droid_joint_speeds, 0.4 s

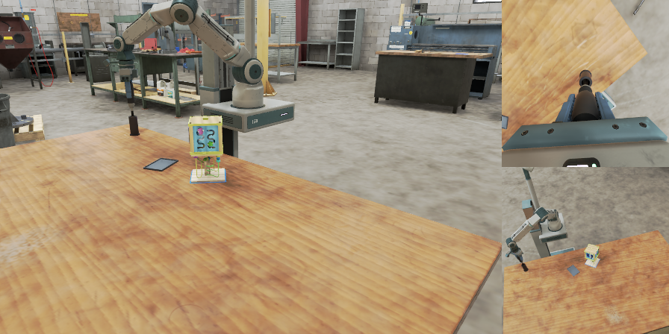R joints 99 45 -53 93 39 63 -35, -318 -393 952, 0 0 -100, -78 63 0, 37. Torso joints 507. Base. Camera 1285 -1206 1231, -66 66 -35, 71 71 0

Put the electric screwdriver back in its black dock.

[0.05, 0.12, 0.12, 0.08, 0.11, -0.19, -0.07, 0.75, 0.000, 0.000, 0.000, 0.000]
